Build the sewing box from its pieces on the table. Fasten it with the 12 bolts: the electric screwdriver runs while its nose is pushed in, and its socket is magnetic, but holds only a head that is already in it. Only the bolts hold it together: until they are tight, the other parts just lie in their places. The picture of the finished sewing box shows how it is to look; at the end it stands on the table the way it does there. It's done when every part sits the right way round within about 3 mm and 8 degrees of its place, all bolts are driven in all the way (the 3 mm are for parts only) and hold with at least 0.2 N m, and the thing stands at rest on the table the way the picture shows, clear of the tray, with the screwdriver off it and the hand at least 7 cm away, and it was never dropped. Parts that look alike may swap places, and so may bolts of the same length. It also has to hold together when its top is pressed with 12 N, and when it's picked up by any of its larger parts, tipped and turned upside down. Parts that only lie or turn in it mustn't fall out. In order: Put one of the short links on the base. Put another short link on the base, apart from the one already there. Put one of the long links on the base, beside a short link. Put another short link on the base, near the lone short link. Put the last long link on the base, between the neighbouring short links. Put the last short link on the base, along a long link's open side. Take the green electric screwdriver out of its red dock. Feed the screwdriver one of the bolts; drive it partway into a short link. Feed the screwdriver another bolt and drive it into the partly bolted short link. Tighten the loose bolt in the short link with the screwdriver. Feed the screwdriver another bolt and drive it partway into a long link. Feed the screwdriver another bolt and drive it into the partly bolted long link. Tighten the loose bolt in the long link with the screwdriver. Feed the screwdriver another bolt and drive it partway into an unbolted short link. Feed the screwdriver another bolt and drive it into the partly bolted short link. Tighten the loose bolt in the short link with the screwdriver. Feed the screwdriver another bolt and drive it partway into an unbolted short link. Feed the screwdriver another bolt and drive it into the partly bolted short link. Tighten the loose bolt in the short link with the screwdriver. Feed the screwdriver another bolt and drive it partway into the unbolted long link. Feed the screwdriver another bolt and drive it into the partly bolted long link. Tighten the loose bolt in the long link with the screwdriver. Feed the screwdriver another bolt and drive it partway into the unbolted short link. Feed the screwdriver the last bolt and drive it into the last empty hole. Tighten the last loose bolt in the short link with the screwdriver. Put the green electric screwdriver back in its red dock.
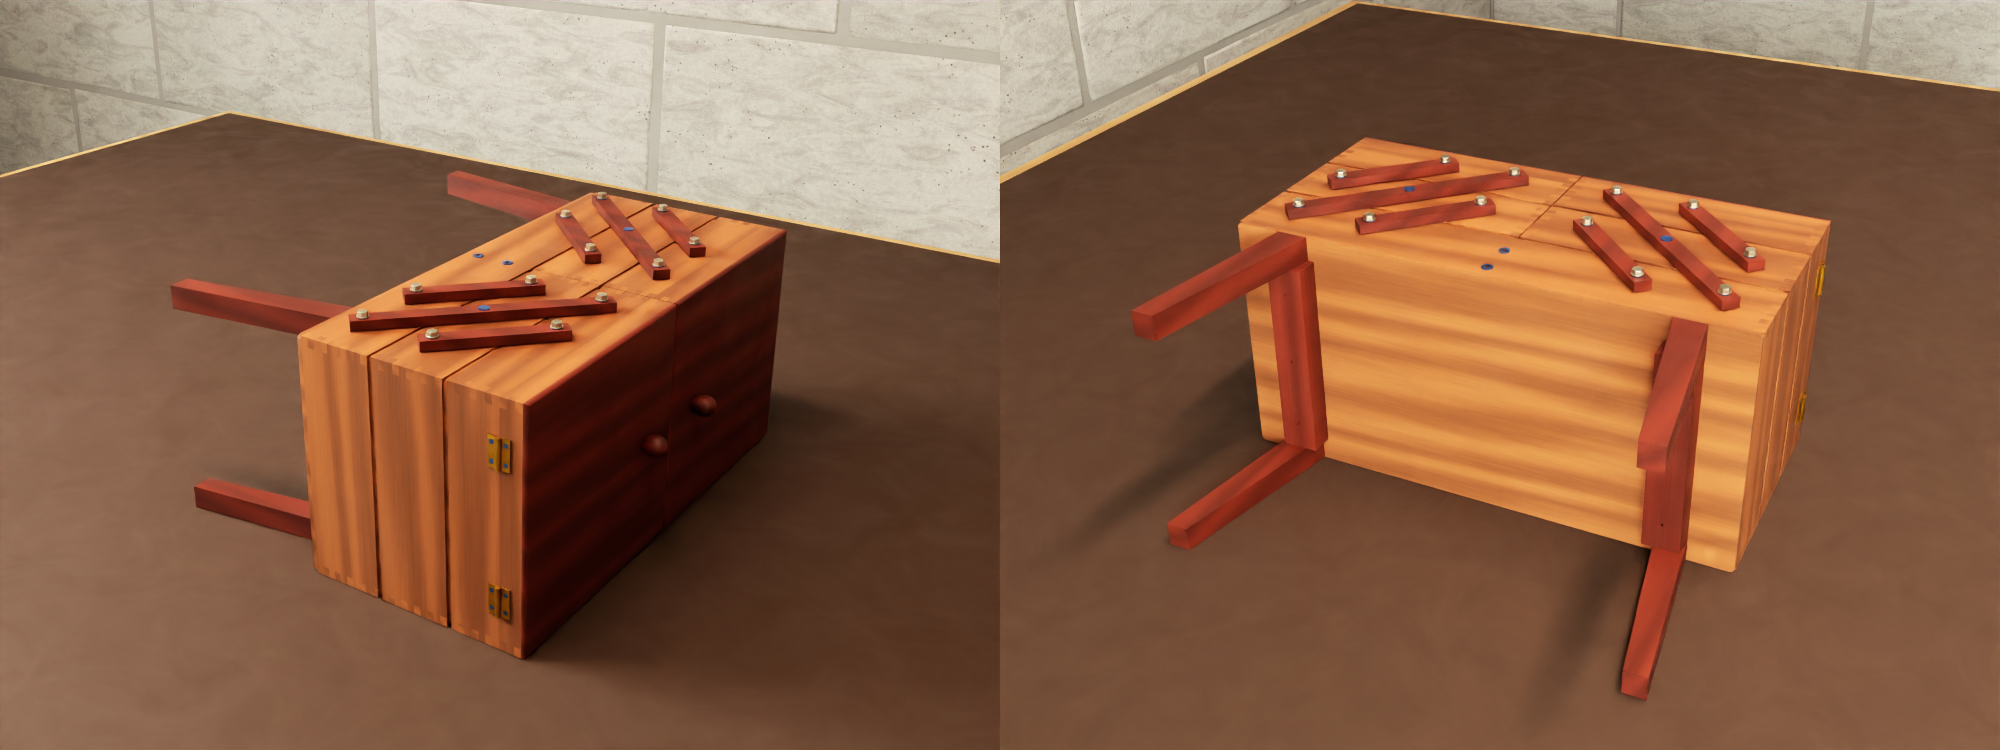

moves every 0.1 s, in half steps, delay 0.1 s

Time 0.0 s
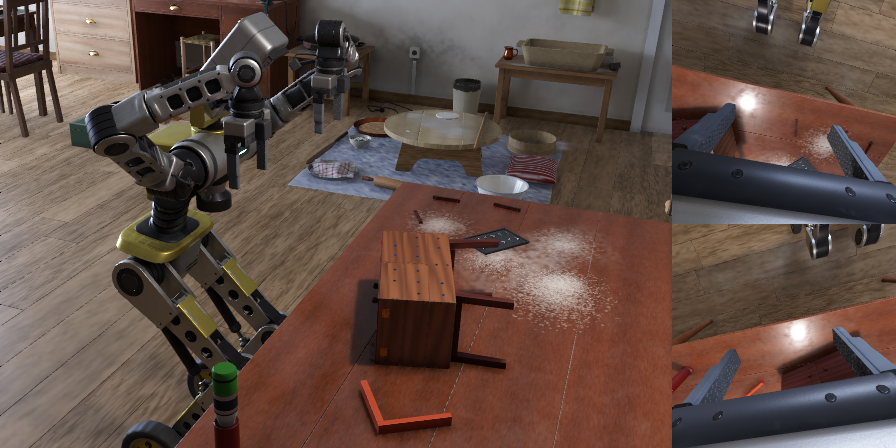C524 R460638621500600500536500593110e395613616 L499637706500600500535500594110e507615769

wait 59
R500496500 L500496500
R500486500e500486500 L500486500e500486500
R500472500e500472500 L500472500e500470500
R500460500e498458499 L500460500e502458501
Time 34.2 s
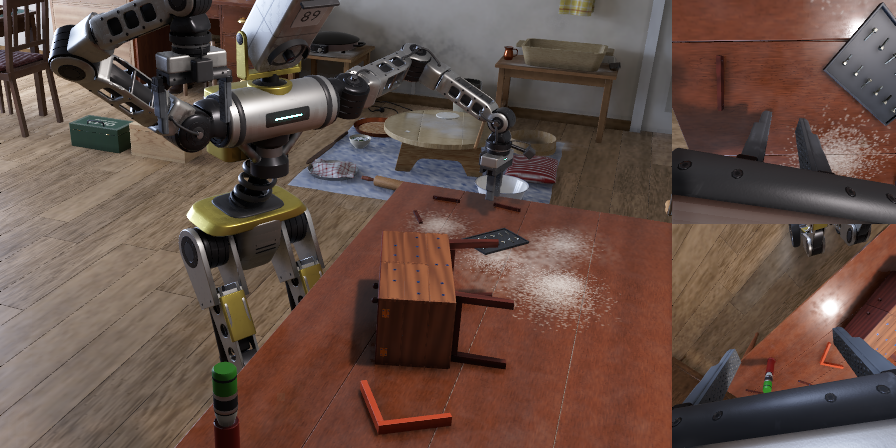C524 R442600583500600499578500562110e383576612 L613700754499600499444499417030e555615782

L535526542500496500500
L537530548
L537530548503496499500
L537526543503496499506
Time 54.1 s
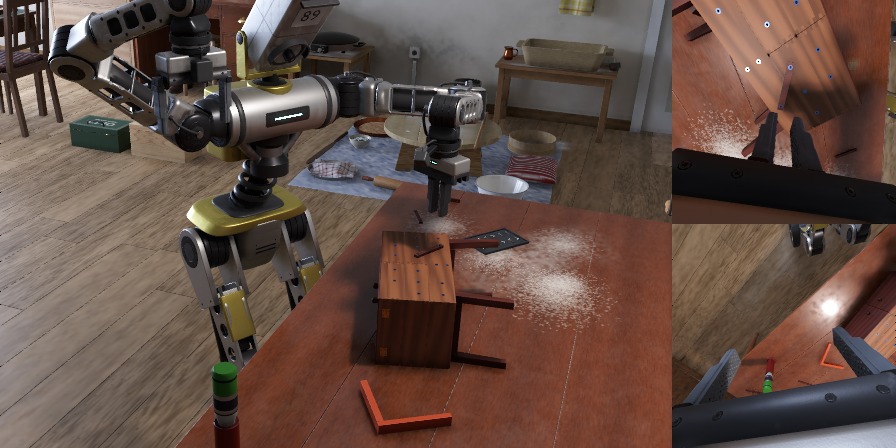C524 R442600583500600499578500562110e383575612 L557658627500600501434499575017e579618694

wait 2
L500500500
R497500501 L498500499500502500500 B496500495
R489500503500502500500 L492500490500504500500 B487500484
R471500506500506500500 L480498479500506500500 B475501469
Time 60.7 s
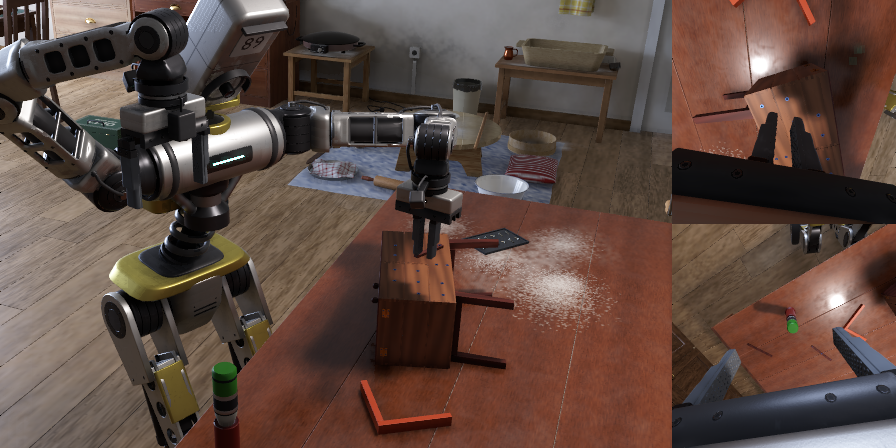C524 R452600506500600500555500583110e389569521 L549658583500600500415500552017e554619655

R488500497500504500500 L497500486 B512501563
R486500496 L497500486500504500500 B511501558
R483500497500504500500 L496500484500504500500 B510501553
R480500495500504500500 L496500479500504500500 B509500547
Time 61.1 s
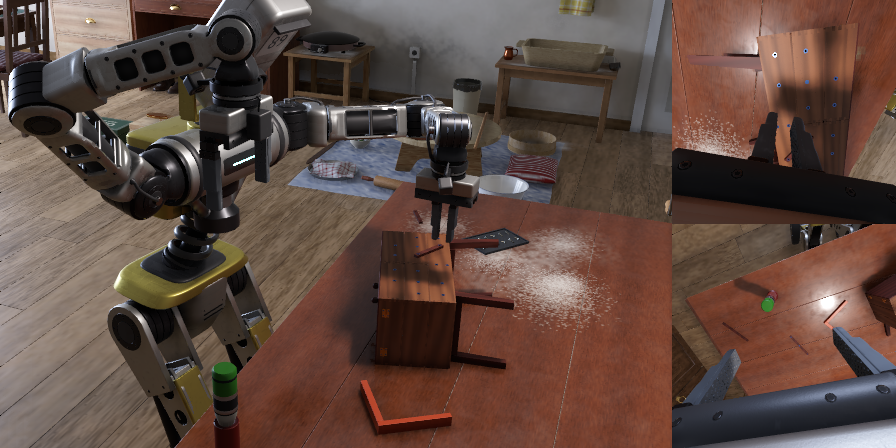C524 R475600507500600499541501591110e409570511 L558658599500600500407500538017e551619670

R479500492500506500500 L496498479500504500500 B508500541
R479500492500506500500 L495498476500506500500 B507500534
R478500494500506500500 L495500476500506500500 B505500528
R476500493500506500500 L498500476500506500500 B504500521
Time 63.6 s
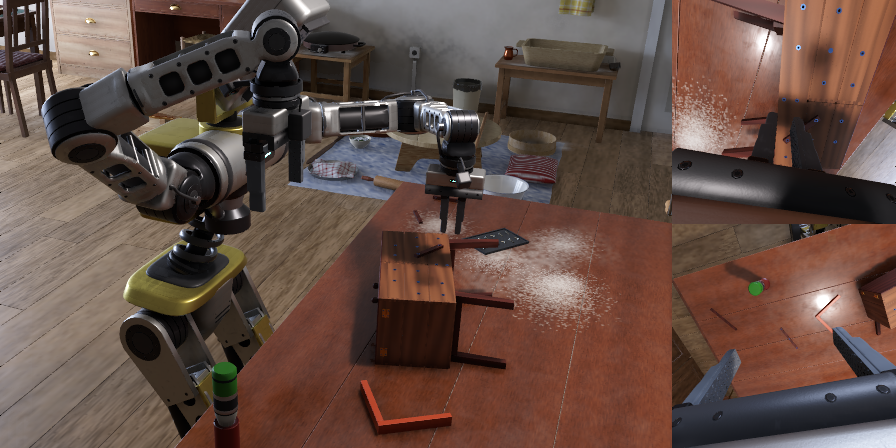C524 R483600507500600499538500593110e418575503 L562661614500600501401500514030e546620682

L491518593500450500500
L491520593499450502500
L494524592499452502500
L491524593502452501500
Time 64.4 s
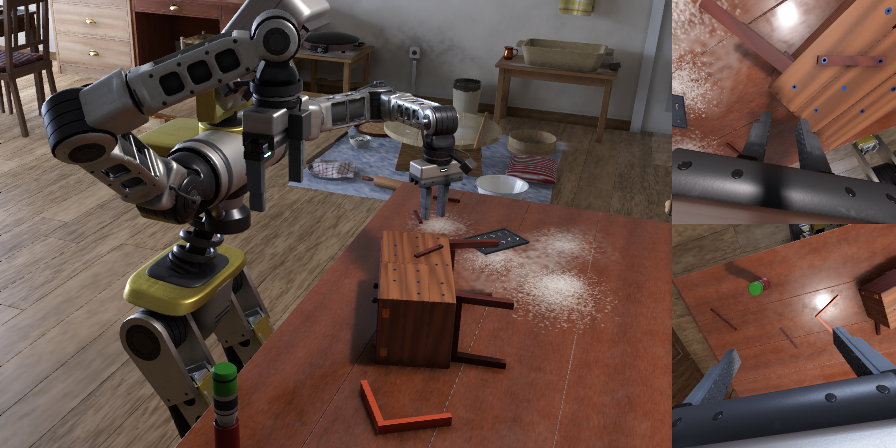C524 R483600507500600499538500593110e418576503 L558671653499600500417499444030e525624717

L498556578502452501500
L495564574500452500500
L495566574500452500500
L495568574500452500500
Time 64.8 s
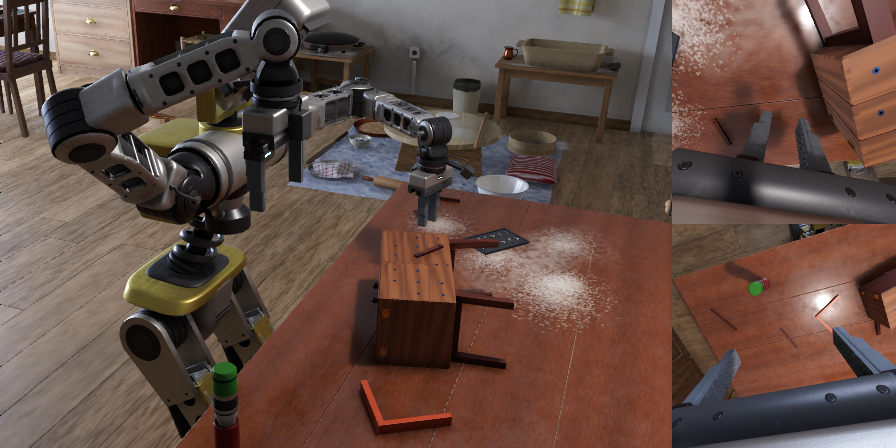C524 R483600507500600499538500593110e418576503 L557684670499600500443499418030e513624726

L495568571500452500500
L495566567501454498500
L496560558501460498500
L497546540500470500500
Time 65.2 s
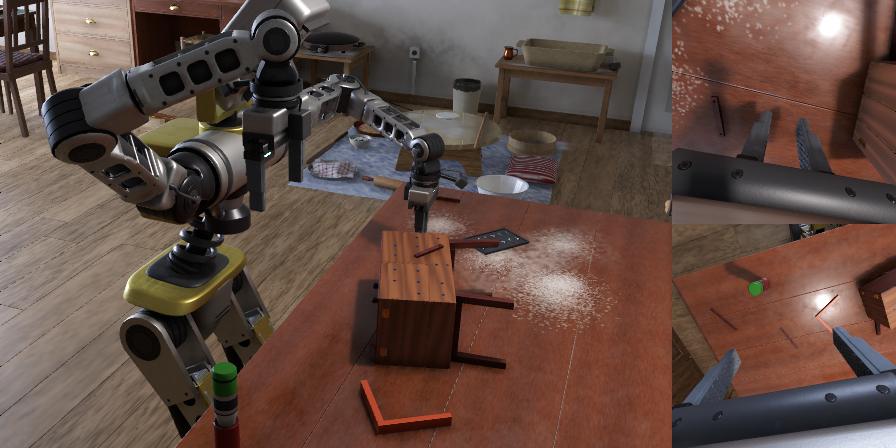C524 R483600507500600499538500593110e418575503 L556699684499600500474500404030e505623731

L498530522500480500500
L499514509500490500500
hold
hold
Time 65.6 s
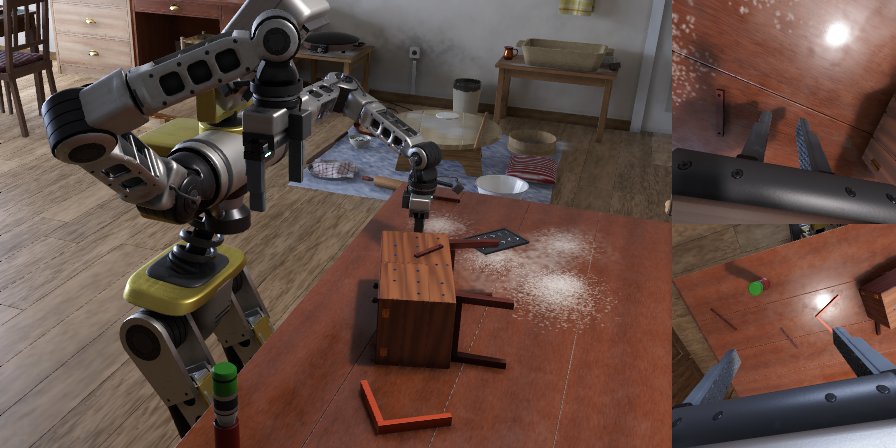C524 R483600507500600499538501593110e418575503 L555703687499600500483499402030e504623731

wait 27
L500504507
L501508514
L501514529
L504520544500498500500
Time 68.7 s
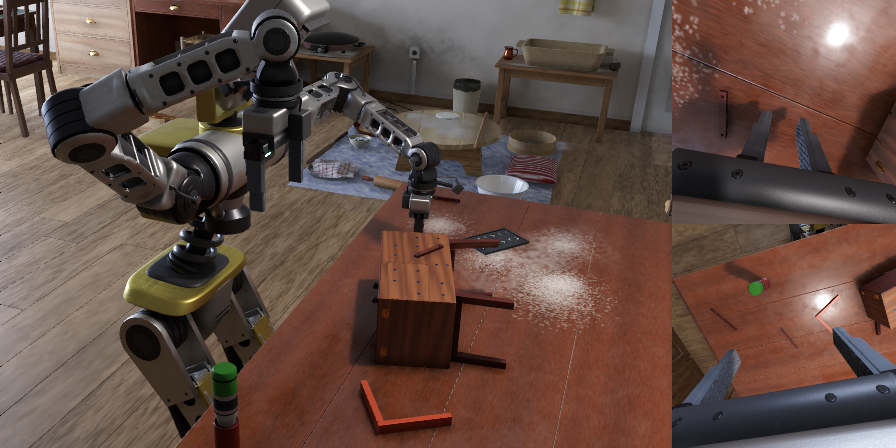C524 R483600507500600499538501593110e418575503 L556704690499600500483499402030e503622732

L501522557
L500524563500498500500
L499524564
L500522563501498498506
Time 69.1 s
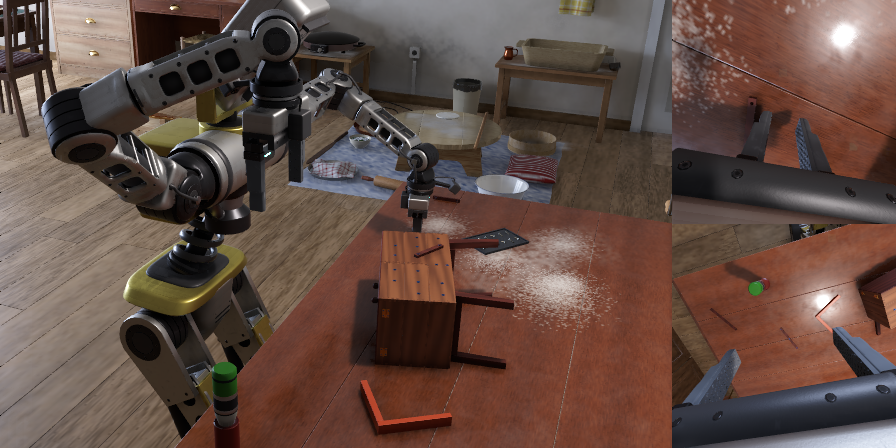C524 R483600507500600499538501593110e418575503 L556709703499600499484499401030e500621733

L501516549
L500510531
L501504514
hold
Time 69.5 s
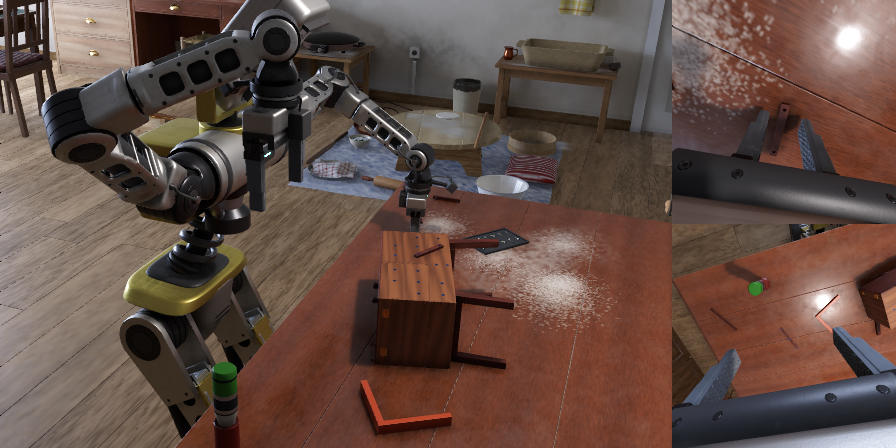C524 R483600507500600499538501593110e418575503 L556712710500600500485500401036e498620733

hold
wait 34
L500502500
L498508499
L499514497
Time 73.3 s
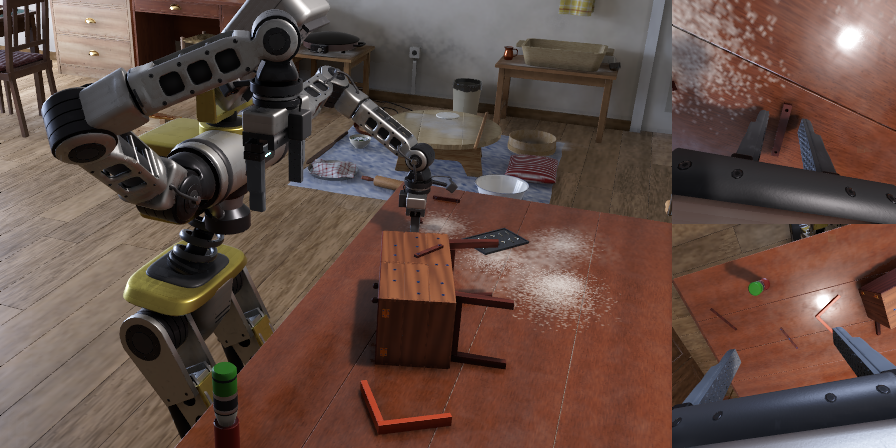C524 R483600507500600499538501593110e418575503 L556712711500600500485500401036e498620733

L501516498
L501514498
L500510500
hold
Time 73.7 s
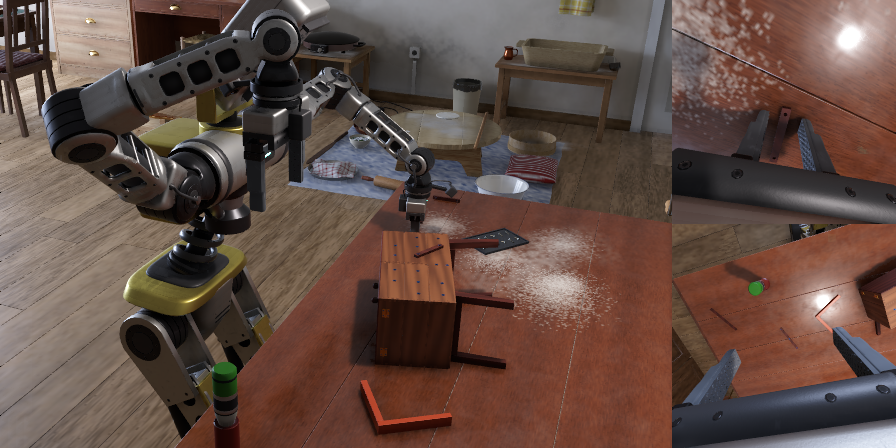C524 R483600507500600499538501593110e418575503 L556715710500600500485500401036e500621733

hold
L501500498499500502464
hold
L500500500500500500500
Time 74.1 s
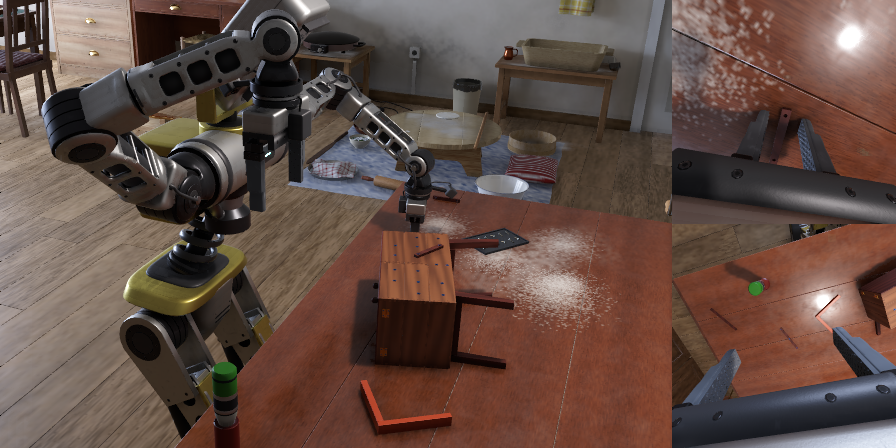C524 R483600507500600499538501593110e418575503 L556716710499600499485499401021e500621733

hold
hold
hold
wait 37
R498502496500504500500
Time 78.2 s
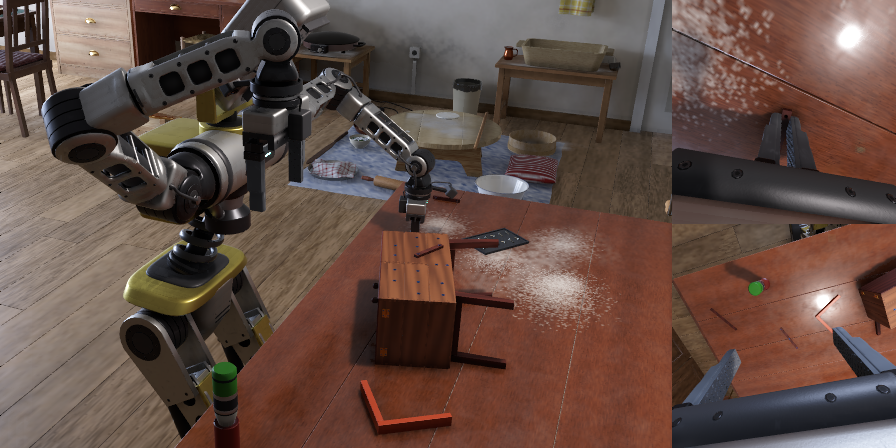C524 R483600507500600499538501593110e418575503 L556715710499600500485500401009e500621733

R494508490501510498500
R490514482501516498500
R486520477504522498500
R482528471504530498500
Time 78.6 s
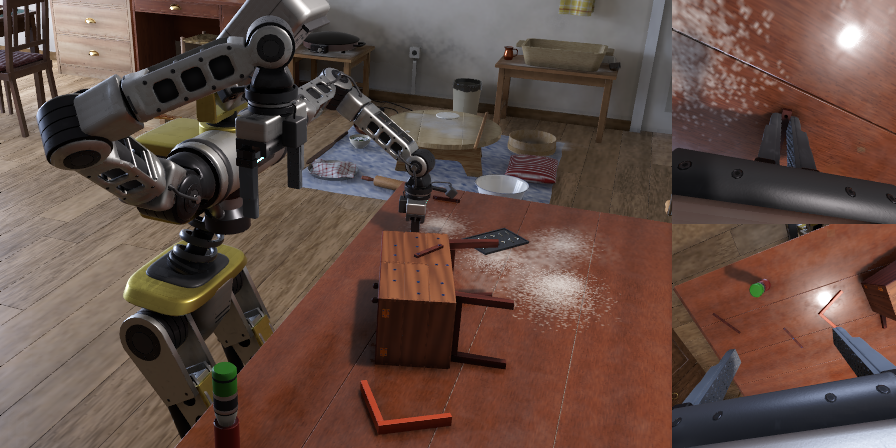C524 R481603504502600501548499588110e415579502 L556715710499600500485500401009e500621733

R480536467504536498500e472532488
R478546466507540497500
R478554466508544498500
R482564468510548499500e473556479
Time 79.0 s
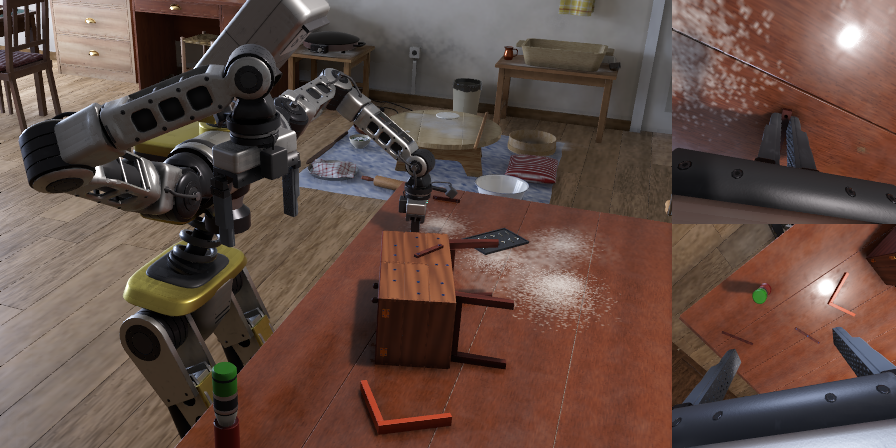C524 R477612496504600505571494570110e409588498 L556715710499600500485499401009e500621733

R488574474512550500500
R494584483513550501500e483572478
R504590493515550502500
R516592505515548502500
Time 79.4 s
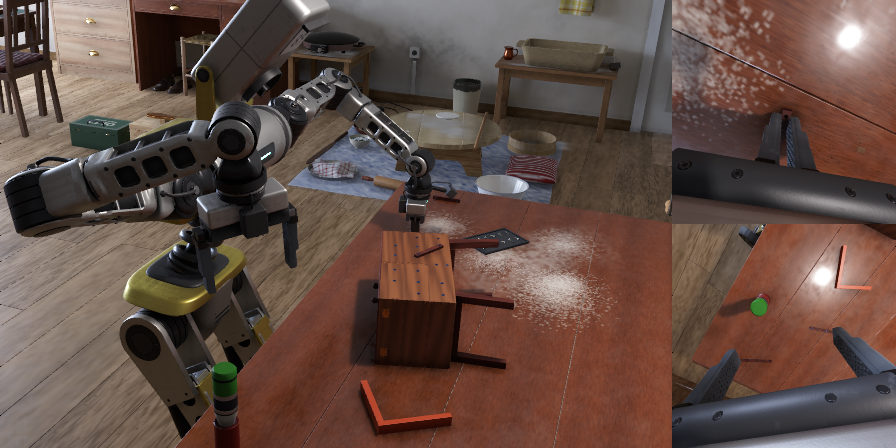C524 R476630492507599513592488537110e405604493 L556715710499600500485500401009e500621733

R526592518517544503500
R536582529519540504500e522576483
R546568537520534502500e533568484
R552556545521528503500e543564486 L500500500e497504501
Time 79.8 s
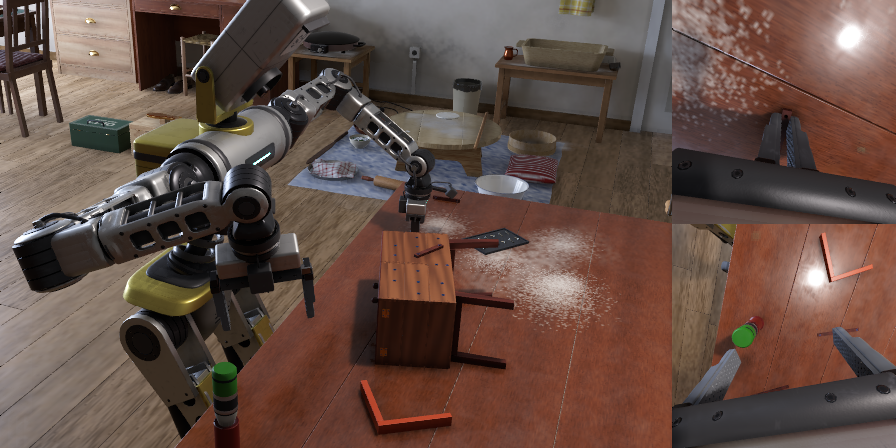C524 R483648498510597523599488507110e410621489 L556715710499600500485500401009e500621733

R561544550521524503500e555556486
R567534559518520506500e565548488
R568528562514516508500e572534489
R564520564511514509500e572520492 Le503498499
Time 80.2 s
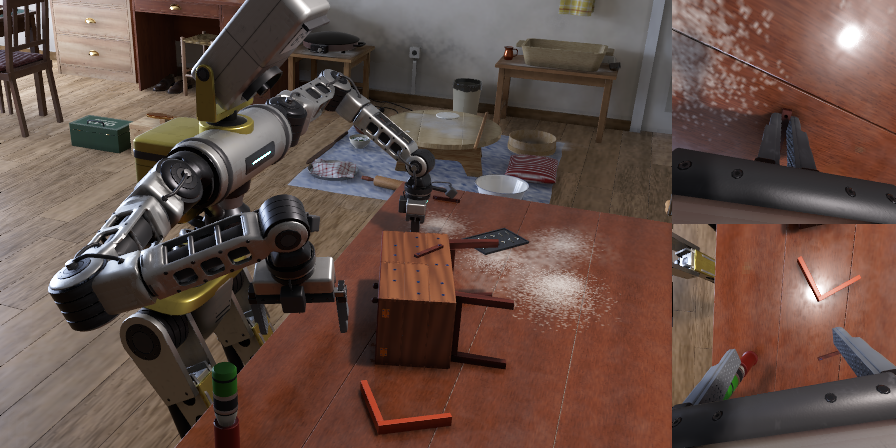C524 R497656510510593534599492490110e424631486 L556715710499600500485500401009e499622733

R562514567507512509500e576512497
R561508569501510510500e577500499
R555506568497510510500e578490502
R548502564494508510500e576480506
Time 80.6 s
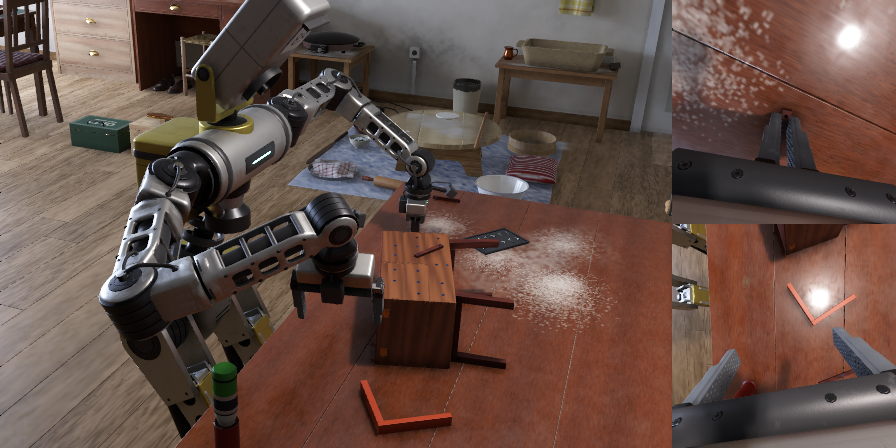C524 R509658525506594535598500482110e441632486 L556715710499600500485500401009e500621733

R541502560489508510500e572472508
R537500552486508508500e566464511
R532500544484508507500e560460512
R527498537483510506500e554456516 Le500502500
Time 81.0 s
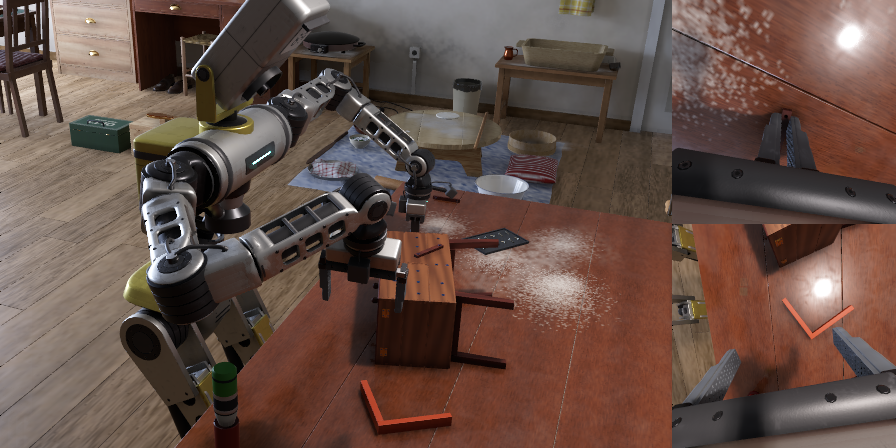C524 R518658536502597525597505476110e456624489 L556715710499600500485500401009e500622733

R521498531481510505500e548458517
R518498525480510502500e541456517 Le503496499
R513502517480508502500e534460518
R512498512483508501500e527466516
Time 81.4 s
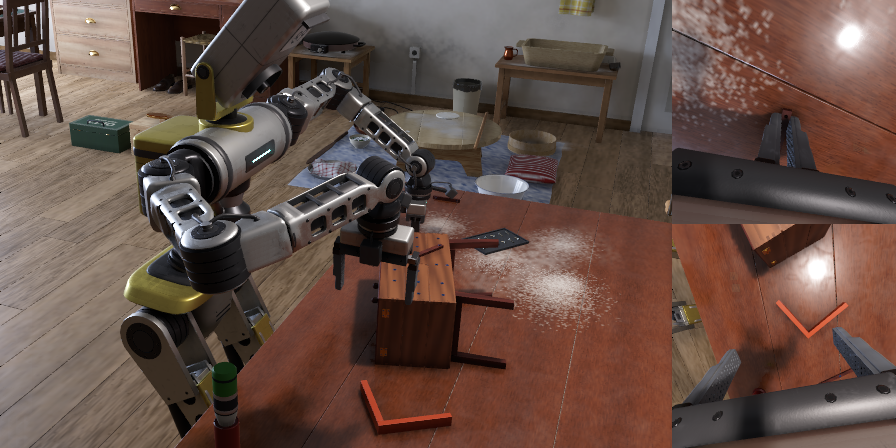C524 R521658542500599510595503468110e465615493 L556715710499600500485500401009e500622733

R512494507486508501500e521468515
R507498504488506500500
R505500503491504499500e511482509
R503500502494502499500
